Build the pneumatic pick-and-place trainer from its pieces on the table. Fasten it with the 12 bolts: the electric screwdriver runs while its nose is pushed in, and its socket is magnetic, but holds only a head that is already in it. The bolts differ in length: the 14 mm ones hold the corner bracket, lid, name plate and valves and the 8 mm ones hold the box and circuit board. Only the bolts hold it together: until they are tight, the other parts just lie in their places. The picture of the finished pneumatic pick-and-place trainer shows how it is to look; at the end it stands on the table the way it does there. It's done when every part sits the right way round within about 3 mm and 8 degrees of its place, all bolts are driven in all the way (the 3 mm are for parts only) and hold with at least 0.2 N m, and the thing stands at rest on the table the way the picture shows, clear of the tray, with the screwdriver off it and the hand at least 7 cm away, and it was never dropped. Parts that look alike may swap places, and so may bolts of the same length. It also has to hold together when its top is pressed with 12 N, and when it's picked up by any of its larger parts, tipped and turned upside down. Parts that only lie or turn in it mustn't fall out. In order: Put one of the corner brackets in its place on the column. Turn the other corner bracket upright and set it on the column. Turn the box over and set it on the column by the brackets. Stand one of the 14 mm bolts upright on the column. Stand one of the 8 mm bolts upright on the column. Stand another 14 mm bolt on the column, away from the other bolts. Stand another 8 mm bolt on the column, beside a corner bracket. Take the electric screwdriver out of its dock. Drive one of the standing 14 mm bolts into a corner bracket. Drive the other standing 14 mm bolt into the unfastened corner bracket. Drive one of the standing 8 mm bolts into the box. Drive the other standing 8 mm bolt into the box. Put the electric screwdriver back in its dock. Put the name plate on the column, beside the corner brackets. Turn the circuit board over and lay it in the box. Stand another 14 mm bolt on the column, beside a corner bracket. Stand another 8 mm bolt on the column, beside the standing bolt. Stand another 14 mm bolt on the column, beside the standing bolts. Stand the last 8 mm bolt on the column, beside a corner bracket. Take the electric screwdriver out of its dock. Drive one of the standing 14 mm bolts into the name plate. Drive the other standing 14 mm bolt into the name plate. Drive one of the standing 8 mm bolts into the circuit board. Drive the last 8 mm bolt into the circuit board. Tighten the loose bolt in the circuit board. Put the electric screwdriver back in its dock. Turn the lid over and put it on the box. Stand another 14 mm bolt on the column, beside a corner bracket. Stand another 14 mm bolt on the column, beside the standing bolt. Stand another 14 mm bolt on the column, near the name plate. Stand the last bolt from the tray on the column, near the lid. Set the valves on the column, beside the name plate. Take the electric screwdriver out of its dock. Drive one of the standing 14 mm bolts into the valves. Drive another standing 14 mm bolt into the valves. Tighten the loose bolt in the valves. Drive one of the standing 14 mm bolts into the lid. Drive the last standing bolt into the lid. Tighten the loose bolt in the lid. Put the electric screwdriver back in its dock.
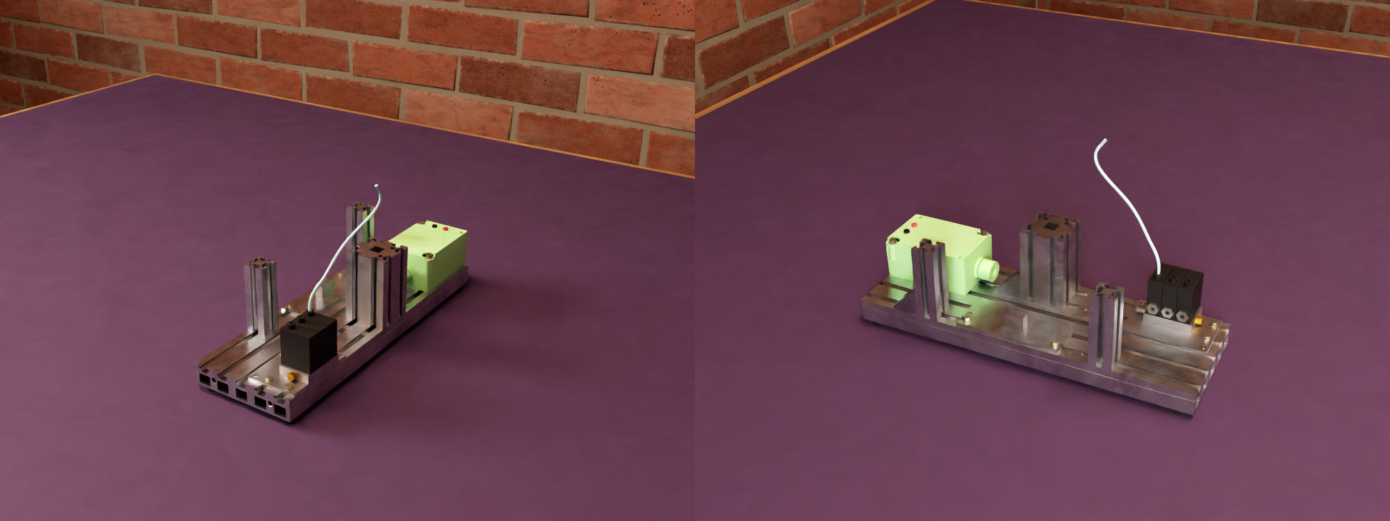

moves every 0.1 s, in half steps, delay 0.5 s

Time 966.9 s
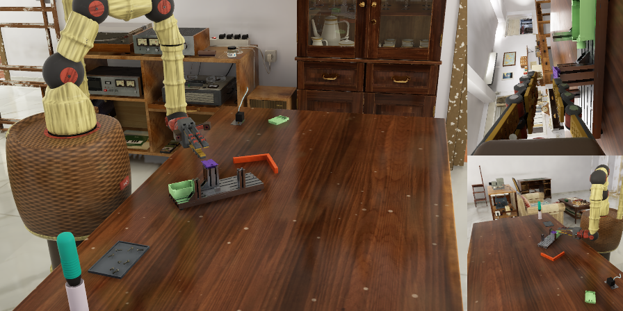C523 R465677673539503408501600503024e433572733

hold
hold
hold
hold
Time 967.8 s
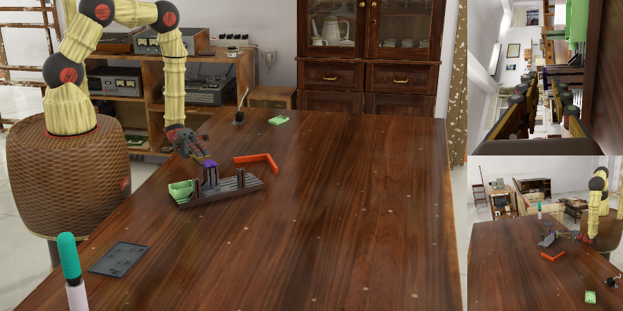C523 R466680670540500408500600500021e435577732

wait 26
R501498496
R506498487
R512496479
R514494476
R512494479500498500500
hold
R499496497
hold
R498496499500500500479
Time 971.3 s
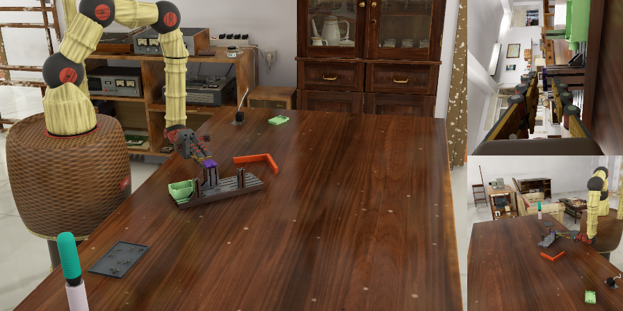C523 R468680667540500408500600500021e437577729

hold
hold
hold
hold
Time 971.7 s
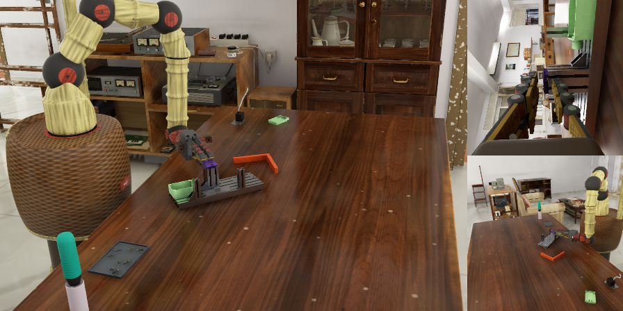C523 R469680666541500409500600500021e438577728

hold
hold
hold
hold
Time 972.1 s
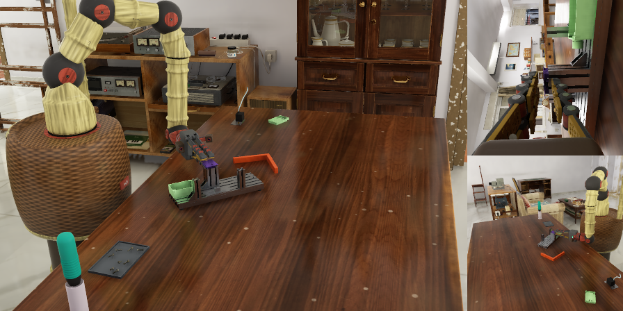C523 R469680666541500409500600500011e438577727

hold
hold
hold
hold
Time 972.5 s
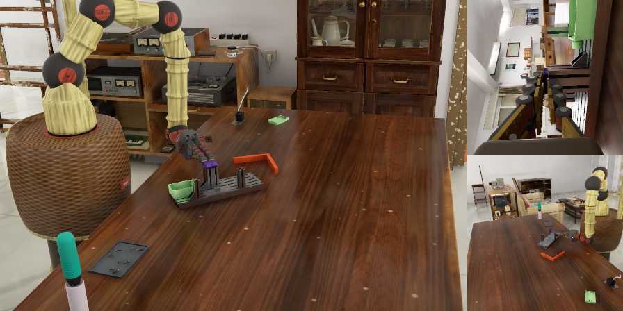C523 R469680666541500409500600500006e438577727

hold
hold
hold
hold
hold
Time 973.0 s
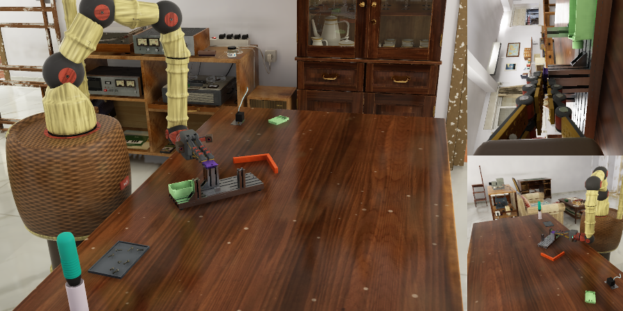C523 R469680666541500409500600500005e438577727

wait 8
R497488501
R496470499
R496460499505500489500
R498466499515500467500
R499480497524500449500
R499488497528500439500e483498489
R498490499529500438500
R496492499529502438500
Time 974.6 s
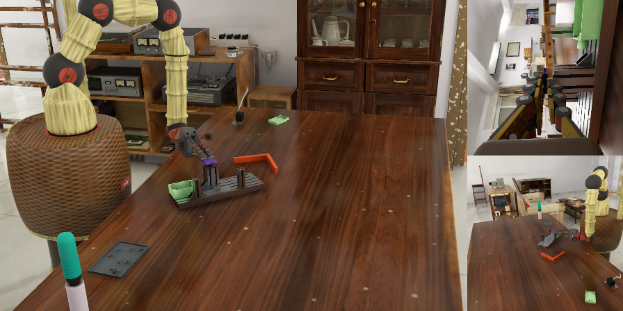C523 R469675666541501409505600503005e436572727

R498488499529500438500
R498494499529500438500
R499492497528500437500
R497492498529500438500
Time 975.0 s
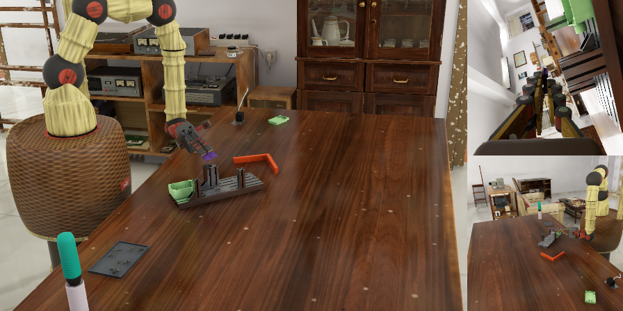C523 R469674665542501409540589520005e432570725

R497492498529500438500
R497490498529500438500
R497492498529500438500
R498496499529500438500
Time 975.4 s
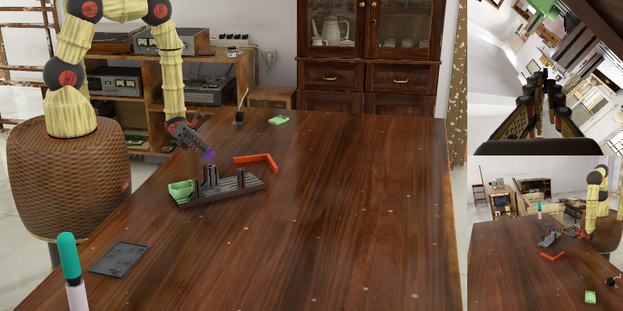C523 R468673665542501409577552536005e430569723

R496500499529500438500
R497500501529500438500
R498500499529500438500
R498500499530500436500
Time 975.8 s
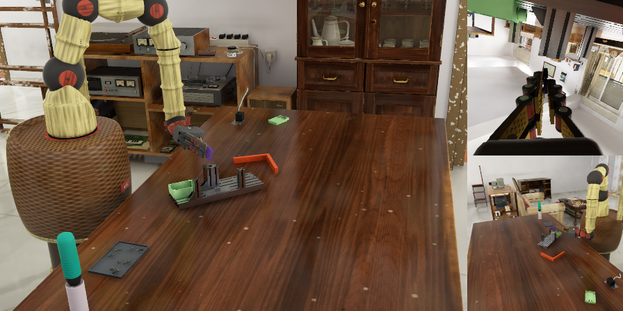C523 R468672665542501409590512542005e427569722

R498504499529500438500e482512491
R498504499529500438500
R499504497529500438500
R498498499530500436500
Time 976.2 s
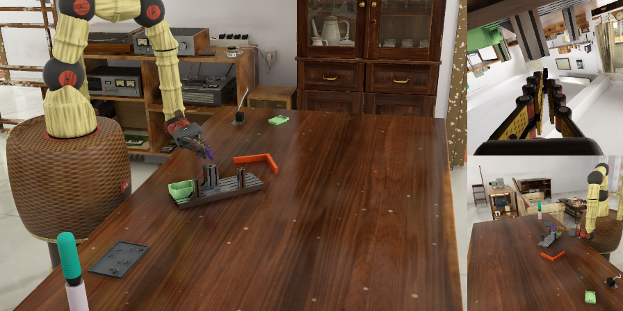C523 R469673665543501409582458538005e424570721

R498504499529500438500
R498504499529498438500
R497506498528498439500
R497510498526500446500e508514503
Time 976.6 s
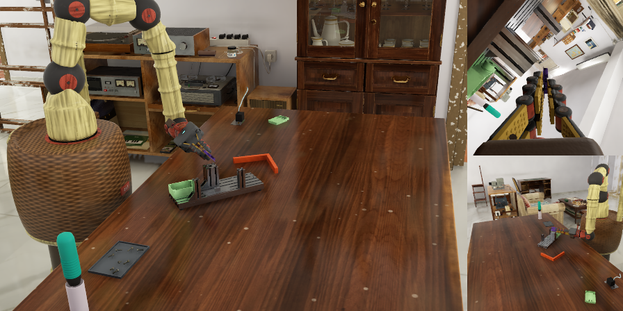C523 R469675666543500410558424527005e421572719

R497516498520500458500
R498524499512500479500
R497522498
R497510498
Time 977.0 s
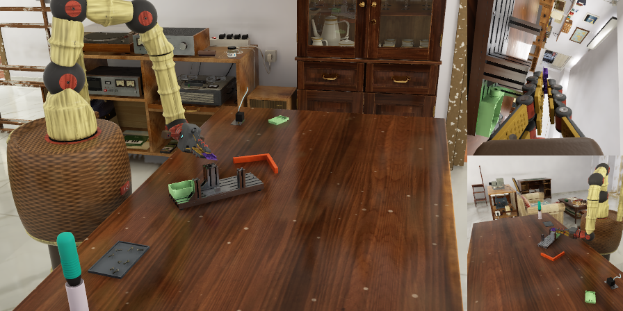C523 R470677666543499410514401507005e418574717

hold
hold
hold
hold
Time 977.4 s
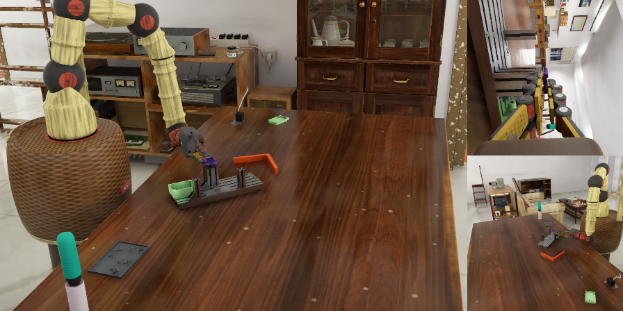C523 R470681666543500410500400500005e420578718

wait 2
R498498499499500497500
R498500499
R498504499
R497504501
R497504501
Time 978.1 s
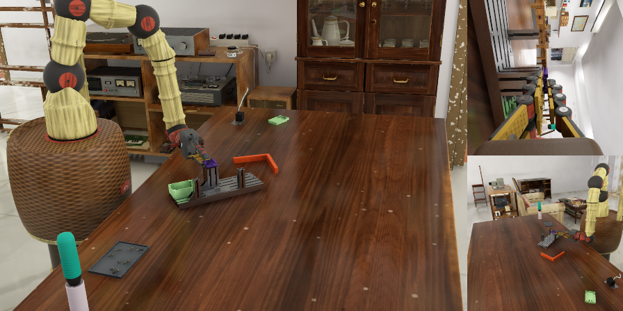C523 R470681666543500410500400500005e420578718

hold
R498500499
R498502496
R498496499
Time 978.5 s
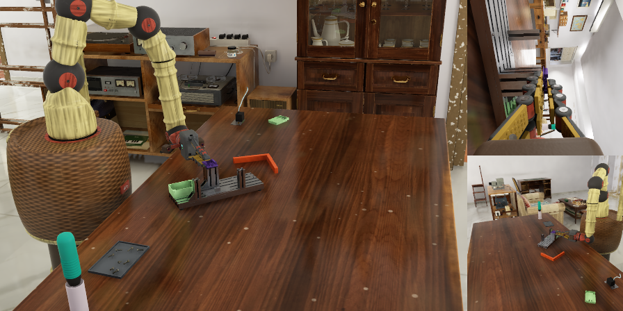C523 R470683666543499410499400500005e421580719

hold
hold
R497498498
hold
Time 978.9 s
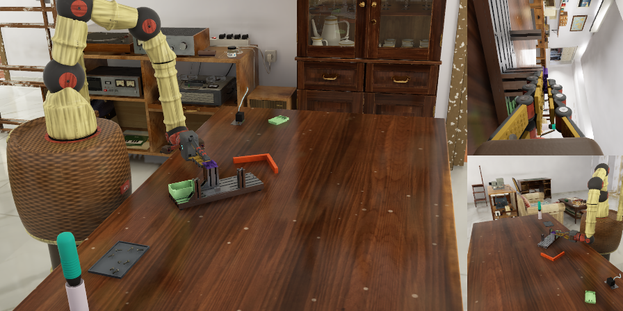C523 R470683666543499410499400501005e421580719

hold
hold
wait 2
R498496499500500500514
R497496498500500500512
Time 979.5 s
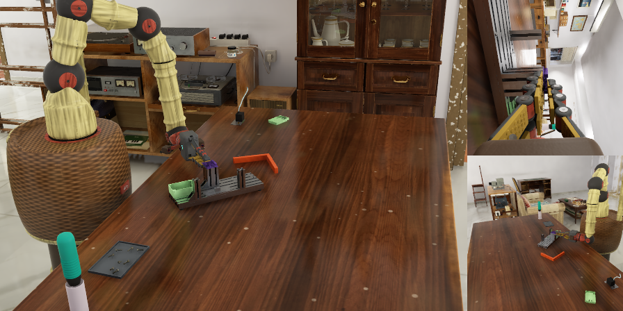C523 R470683666543499410499400500005e421580719

hold
R498498499
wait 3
R497496498
hold
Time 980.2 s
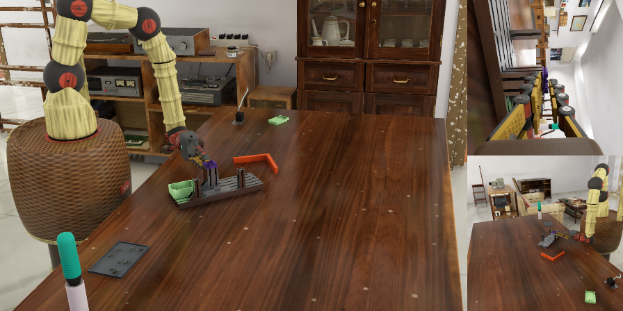C523 R470683666543499410499400501020e421580719

hold
hold
hold
hold
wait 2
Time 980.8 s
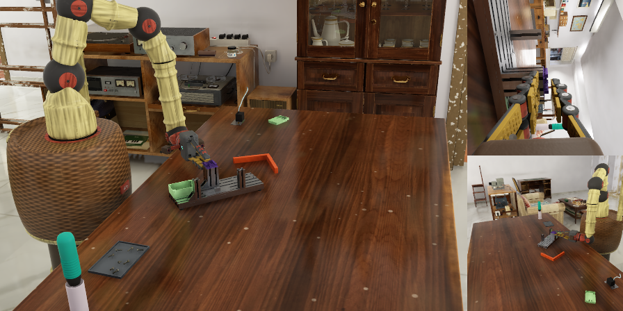C523 R470683666543499410499400501018e421580719

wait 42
R490498515
R482498534502500501505
R482488534508500503500
R490474515517500507510
R501464496535502516500e475390476
R505462489551502524506e469352456
R507462490559502527500
R504470491561500528503
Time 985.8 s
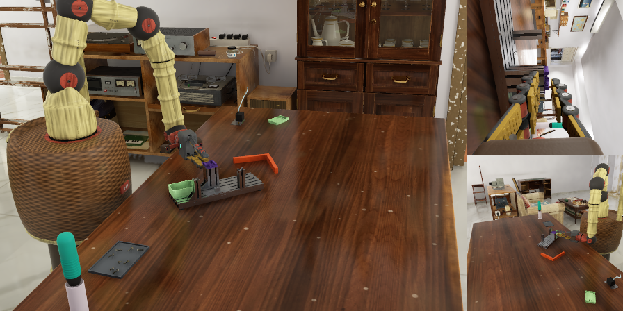C523 R468683671543501410500400499019e418578722

R505472489562500529500
R507466486562502529503e432392414
R507468486562502529500
R507470486561502528500e469420434
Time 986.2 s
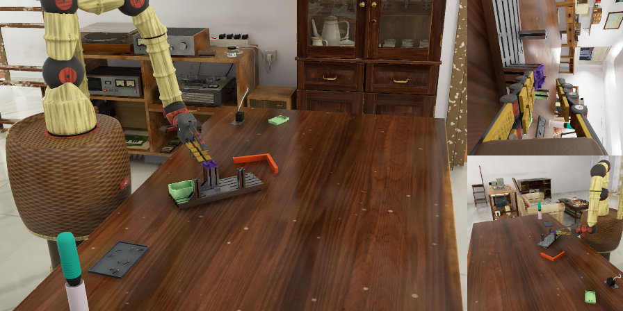C523 R468676670540535415514406468033e411551714

R505476484557500526500
R508474484551500521500e515446452
R504482483543500521500e527464456
R507482483542502520500e533476457
